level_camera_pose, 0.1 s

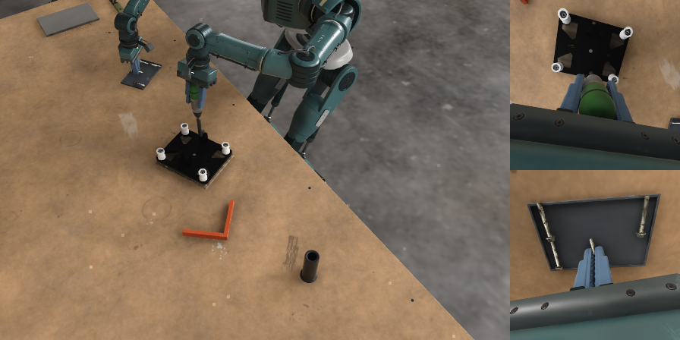R -452 1240 1469, 0 100 0, -22 0 -97, 4. L -182 1044 1092, -13 96 -23, -86 0 52, 33. Base. Camera 1256, 0 78 62, 100 0 0
R387810617500600500478500403004 L455761523487596477414500552033 B500500500

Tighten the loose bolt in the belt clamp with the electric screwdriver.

R387810617500600500478500403000 L455759523487597478414500552000
